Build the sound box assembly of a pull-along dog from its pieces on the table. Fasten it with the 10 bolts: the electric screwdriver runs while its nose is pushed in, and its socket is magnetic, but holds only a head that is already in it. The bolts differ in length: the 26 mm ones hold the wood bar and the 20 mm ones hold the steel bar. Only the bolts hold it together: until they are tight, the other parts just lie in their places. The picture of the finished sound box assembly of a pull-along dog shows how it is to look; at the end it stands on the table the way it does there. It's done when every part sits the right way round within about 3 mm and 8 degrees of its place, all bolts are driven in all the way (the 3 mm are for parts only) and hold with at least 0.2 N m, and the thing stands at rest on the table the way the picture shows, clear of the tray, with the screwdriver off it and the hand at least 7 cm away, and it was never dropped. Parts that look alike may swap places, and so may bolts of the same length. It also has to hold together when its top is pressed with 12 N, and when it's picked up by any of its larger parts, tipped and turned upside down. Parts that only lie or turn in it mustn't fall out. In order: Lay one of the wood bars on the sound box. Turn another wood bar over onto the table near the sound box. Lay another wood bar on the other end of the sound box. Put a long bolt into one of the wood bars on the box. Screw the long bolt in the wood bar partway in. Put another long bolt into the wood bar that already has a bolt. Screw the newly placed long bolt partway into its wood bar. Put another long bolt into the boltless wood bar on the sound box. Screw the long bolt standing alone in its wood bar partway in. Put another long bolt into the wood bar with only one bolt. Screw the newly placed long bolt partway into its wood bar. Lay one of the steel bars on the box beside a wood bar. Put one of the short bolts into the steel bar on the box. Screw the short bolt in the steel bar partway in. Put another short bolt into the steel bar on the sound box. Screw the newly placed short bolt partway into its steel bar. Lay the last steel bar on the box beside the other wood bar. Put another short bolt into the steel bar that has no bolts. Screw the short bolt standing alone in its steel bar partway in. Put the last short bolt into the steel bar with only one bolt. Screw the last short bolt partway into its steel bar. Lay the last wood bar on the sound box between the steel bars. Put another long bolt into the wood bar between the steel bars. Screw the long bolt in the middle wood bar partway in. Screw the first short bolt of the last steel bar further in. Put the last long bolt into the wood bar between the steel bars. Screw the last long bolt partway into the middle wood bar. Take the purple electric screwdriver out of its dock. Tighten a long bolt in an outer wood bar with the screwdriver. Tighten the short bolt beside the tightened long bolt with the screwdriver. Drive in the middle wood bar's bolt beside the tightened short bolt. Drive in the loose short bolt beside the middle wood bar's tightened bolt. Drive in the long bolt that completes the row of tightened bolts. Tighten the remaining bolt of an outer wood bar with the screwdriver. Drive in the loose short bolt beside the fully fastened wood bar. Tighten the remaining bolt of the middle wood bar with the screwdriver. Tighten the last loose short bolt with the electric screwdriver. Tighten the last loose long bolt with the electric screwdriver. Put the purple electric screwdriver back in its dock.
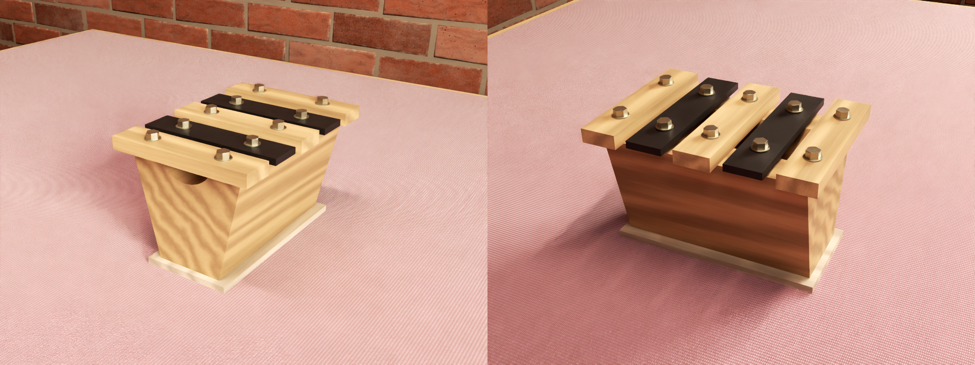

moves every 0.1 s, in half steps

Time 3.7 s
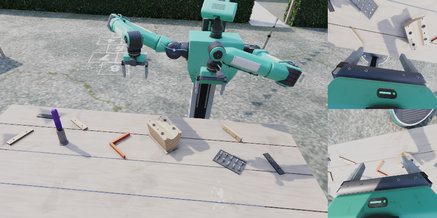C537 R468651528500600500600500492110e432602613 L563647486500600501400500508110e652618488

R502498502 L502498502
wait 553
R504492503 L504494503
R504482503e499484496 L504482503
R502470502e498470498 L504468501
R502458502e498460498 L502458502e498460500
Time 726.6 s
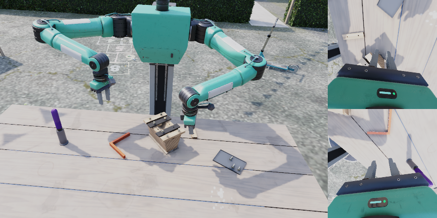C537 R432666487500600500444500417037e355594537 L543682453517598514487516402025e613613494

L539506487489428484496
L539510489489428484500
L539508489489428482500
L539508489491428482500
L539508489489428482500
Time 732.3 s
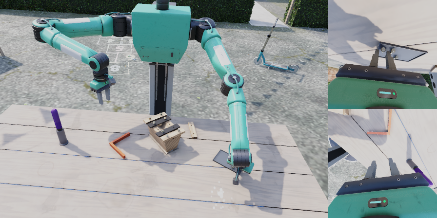C537 R432666487500600500444500417037e355593537 L605721432531583547417499556020e591636492

L501504506
L499504506
L499502506
L501500506
L501496506
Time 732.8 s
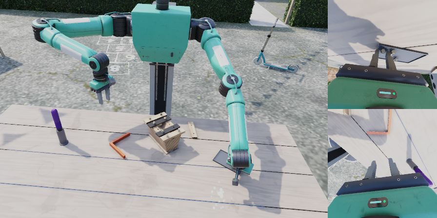C537 R432665487500600500444500417037e355593537 L605722432531583547417500556021e589637492

hold
L501496504
hold
hold
hold
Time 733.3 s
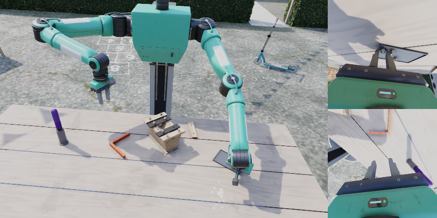C537 R432666487500600500444500417037e355593537 L605722432531583547417499556020e589637492

hold
hold
L501496506500500500479
hold
hold
L499498504
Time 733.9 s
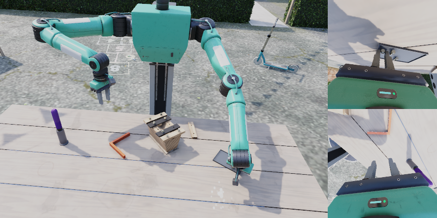C537 R432665487500600500444500417037e355593537 L605722432531583547417499556013e590637492

hold
hold
hold
hold
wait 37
L499488506
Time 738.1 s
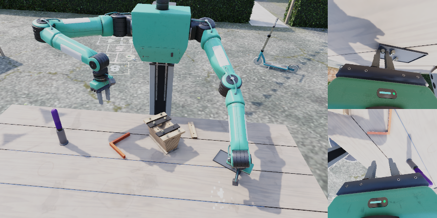C537 R432666487500600500444500417037e355593537 L605722432531583547417499556013e589637492

L497472506499502504500
L490450510502506511500
L477434516502510519500
L458430527503516527500
L440432535504520533500
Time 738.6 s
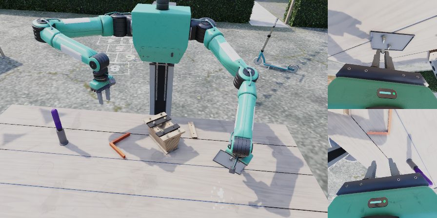C537 R432665487500600500444500417037e355593537 L598707436522587545424486564013e607629495

L429436543505522538500
L426442545504524542500
L424446545502526543500
L420448544500528545500
L418452545497528546500
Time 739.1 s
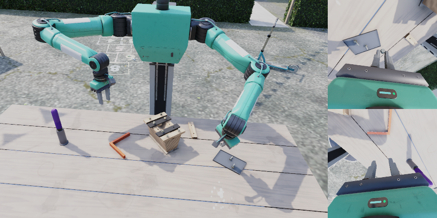C537 R432665487500600500444500417037e355593537 L577693447499591542452462579013e622624503

L416458547495530548500
L413466549493532549500
L411470550490532551500
L407474549486534552500
L403480549482534552500
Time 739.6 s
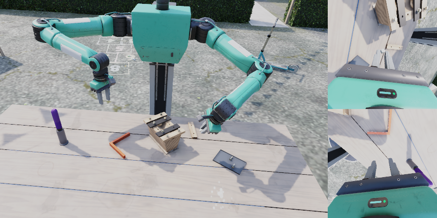C537 R432665487500600500444500417037e355593537 L554684460471588538498460592013e629627510

L401486550480532551500
L402492554478532551500
L408498554476530548500
L418504547475526544500
L433508540476522538500
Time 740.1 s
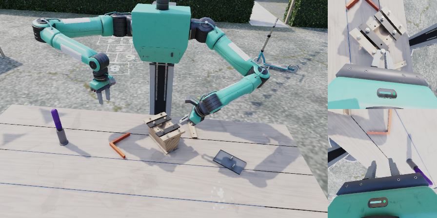C537 R432665487500600500444500417037e355593537 L530684473445577532535487593013e631636516

L449512533482516529500
L465514522488510520500
L482518511494506511500
L493520505
L498522502
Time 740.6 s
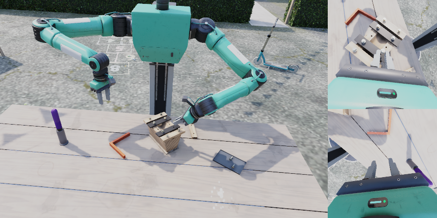C537 R432666487500600500444500417037e355593537 L523688477437572530543499590013e630642519

L500516500
hold
hold
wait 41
L500500500
L500506498498500502500
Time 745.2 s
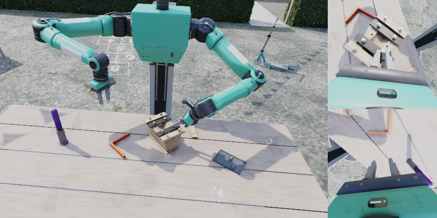C537 R432665487500600500444500417037e355593537 L523690476437572530543500590013e630643519

L500510498
L500510500
L500506502
L502504502
L504502503
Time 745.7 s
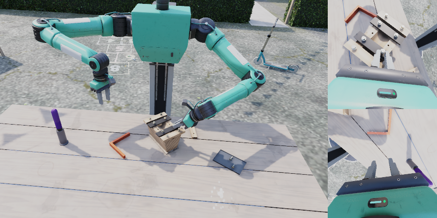C537 R432666487500600500444500417037e355593537 L523693476437572529543501590013e629644520

L503502505
L501502504
L499502506
hold
L497500504
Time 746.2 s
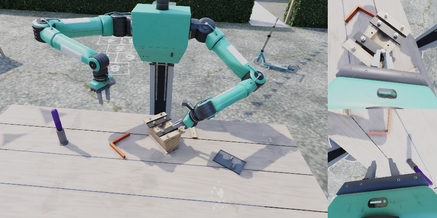C537 R432666487500600500444500417037e355593537 L523693476437572529543501591013e629645520

L498500500
hold
L500500498
L502500498
L502502498
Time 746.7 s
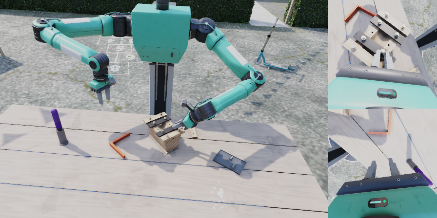C537 R432665487500600500444500417037e355593537 L523694476437572529543500590013e629645520

L502504500
L502504502
hold
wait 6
L500502500
L500502500498500500515
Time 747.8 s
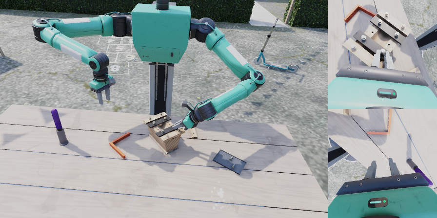C537 R432666487500600500444500417037e355593537 L523694475437572530543500590013e629645520

L500500500498500500507
hold
hold
L499502504
hold
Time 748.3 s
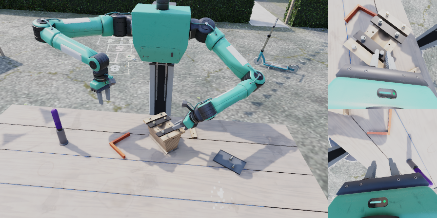C537 R432665487500600500444500417037e355593537 L523694475437572529543501590020e629645520

hold
hold
hold
hold
L499502504500500500506
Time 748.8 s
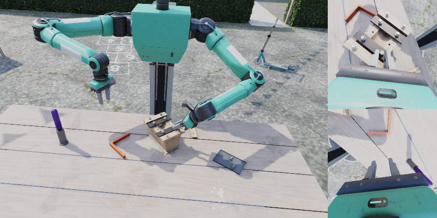C537 R432665487500600500444500417037e355593537 L523694475437572529543501590020e629645520

L499500504496500491500
L499500504490500480500
L499498504487500471500
L499496504486500469500
L500494502486500469500
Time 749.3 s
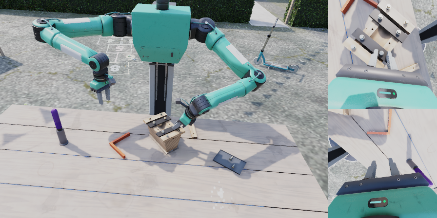C537 R432666487500600500444500417037e355593537 L523694475452585522543501590026e627641515

L499494504485500471500
L499496504485500471500
L500498502486500469500
L498498502486500469500
L498498502486500469500
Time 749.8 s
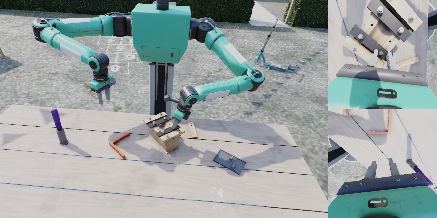C537 R432665487500600500444500417037e355593537 L523694476478597510543500590026e620637507

L499500504488500469500
L500500502485500471500
L500500502490478478500
L500498502496442489500
L502498502500442498500
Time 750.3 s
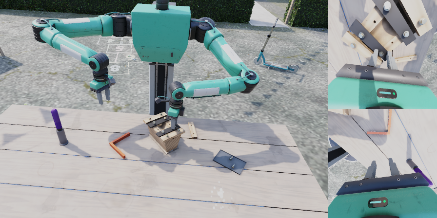C537 R432666487500600500444500417037e355593537 L522694476500600500524500597026e612637501

L502498500500470500500
hold
hold
hold
hold
hold
L502498502
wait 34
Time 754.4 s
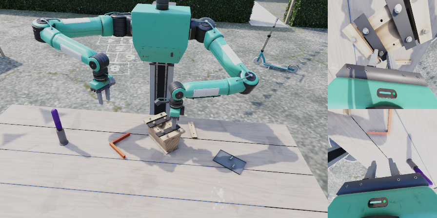C537 R432666487500600500444500417037e355593537 L522694476500600500511500599026e612638502

L502498502500500500491
L504498503
L506498503500500500490
hold
L504498503
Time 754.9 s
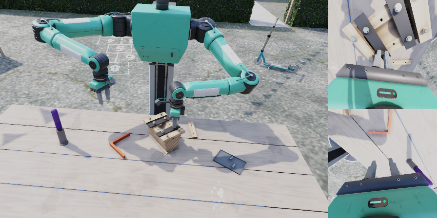C537 R432666487500600500444500417037e355593537 L523694476500600500511500599009e612637502

L504500503
L504502503
hold
L504504503
hold
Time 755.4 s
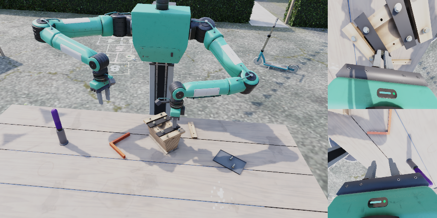C537 R432666487500600500444500417037e355593537 L523694476500600500511500599009e612638502

L502504502
L500502502
L495502503
hold
hold
L500502502
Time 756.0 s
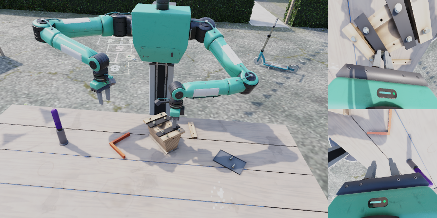C537 R432666487500600500444500417037e355593536 L523694476501600500511500599009e612638502

L500502502500510502500
L500502502500544502500
L500502502500578500500
L500502502500594500500
L500502502500596500500
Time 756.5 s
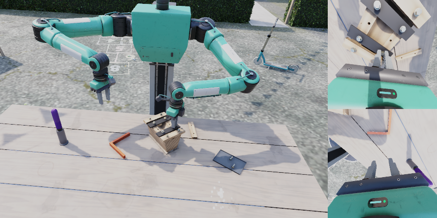C537 R432666487500600500444500417037e355593537 L523694476500600500556500583009e612635501

L499502504500596500500
L501502504500596500500
L501502504500596500500
L502502502500596500500
L502502502502598500500
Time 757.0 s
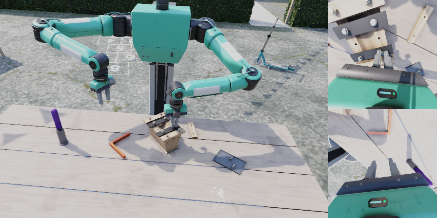C537 R432666487500600500444500417037e355593537 L523694476500600500600500508009e612629499

L502502502502596500500
L501502504500596500500
L501502504500596500500
L501502504500598500500
L502504502500596498500
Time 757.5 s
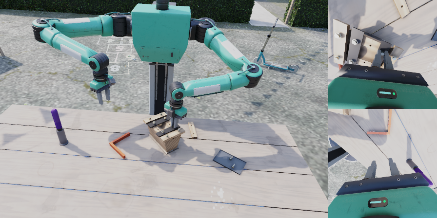C537 R432666487500600500444500417037e355593537 L523694476500600500569500427009e612625497

L502502502500596498500
L502502502500596500500
L502502502500598500500
L502502502500598500500
L502502502500596498500
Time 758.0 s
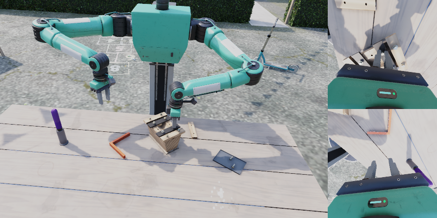C537 R432666487500600500444500417037e355593537 L523694476500600500486500401009e612620495

L502502502500594498500
L501502504500596498500
L501502504500598500500
L501502504500598500500
L501502504500596498500
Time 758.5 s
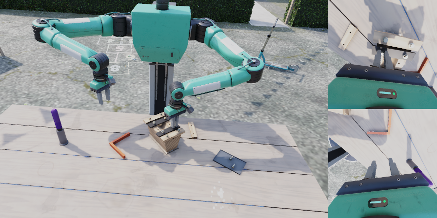C537 R432666487500600500444500417037e355593537 L523694476500600499414500448009e611616494

L501502504500596498500
L502500502502598498500
L502502502500598498500
L502502502500596500500
L502502502500596500500
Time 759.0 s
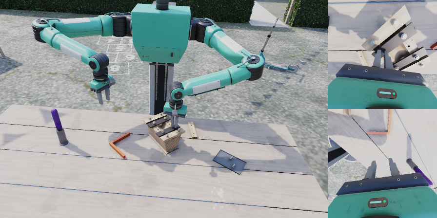C537 R432666487500600500444500417037e355593537 L523694476500600500406500535009e610612493

L502502502500596500500
L502502502500594498500
L502502502500590498500
L502502502500560500500
L502502502500522500500
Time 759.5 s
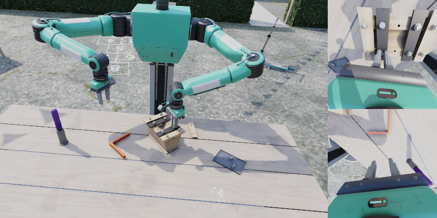C537 R432666487500600500444500417037e355593537 L523694476500600500459500591009e609609492

hold
hold
Le511556514
L502498502
L504494503
